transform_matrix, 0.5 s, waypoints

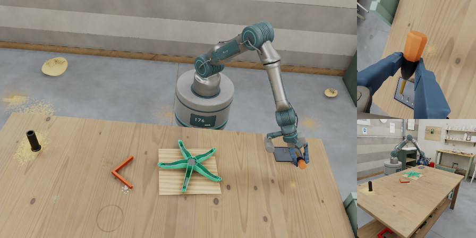R 521 438 98, 32 42 -85, 5 -90 -42, 31. Base. Camera 1503 -129 1283, -71 -1 -70, -6 100 6
matrix: 0.945 0.053 0.321 0.521 -0.090 -0.905 0.416 0.438 0.313 -0.422 -0.851 0.098; gripper: 0.031
base: 0.000 0.000 0.000

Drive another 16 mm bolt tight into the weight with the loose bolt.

matrix: 0.983 0.177 0.039 0.544 0.146 -0.902 0.406 0.473 0.107 -0.393 -0.913 0.071; gripper: 0.022
